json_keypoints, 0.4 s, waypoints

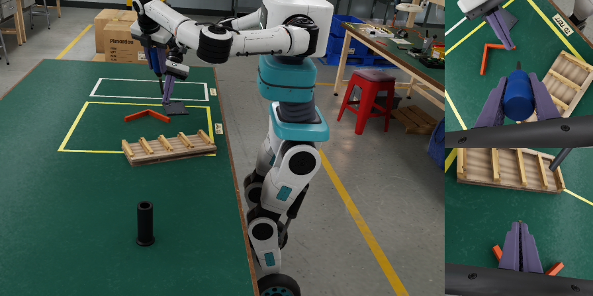R 489 -60 103, 10 68 -72, 94 17 30, 2. L 502 89 285, -8 -45 -89, -91 40 -12, 35. Base. Camera 314 1519 724, -4 -89 -46, -100 0 7
{"right": {"points": [476.8, -142.5, 189.3, 479.0, -62.2, 99.5, 499.4, -58.5, 105.9]}, "left": {"points": [511.8, 142.6, 392.3, 477.0, 100.3, 282.0, 527.2, 78.2, 288.5]}, "base": [0.0, 0.0, 0.000]}

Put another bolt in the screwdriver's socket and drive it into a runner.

{"right": {"points": [473.1, -124.3, 187.6, 477.9, -30.9, 111.7, 497.7, -31.9, 114.4]}, "left": {"points": [514.4, 135.2, 387.7, 495.7, 85.5, 279.6, 513.8, 77.0, 282.3]}, "base": [-0.1, 0.1, 0.000]}
